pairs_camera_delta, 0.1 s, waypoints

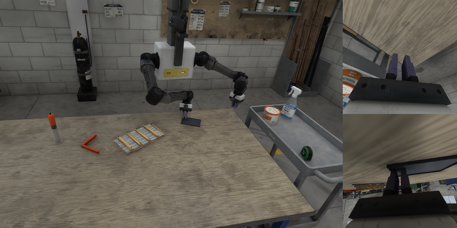R 104 24 1726, -12 99 -5, 99 12 -8, 9. L 486 -65 1699, -7 84 54, -69 -43 58, 14. Base. Camera 969, 6 -84 -54

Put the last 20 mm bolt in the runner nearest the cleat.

R: position x=+0 y=+1 z=+1 rotation rx=-0.3 ry=-0.2 rz=+0.3 grip=-3 | L: position x=+0 y=+0 z=+0 rotation rx=+0.1 ry=+0.2 rz=+0.0 | base forward=+0 left=+0 turn_left=+0.0
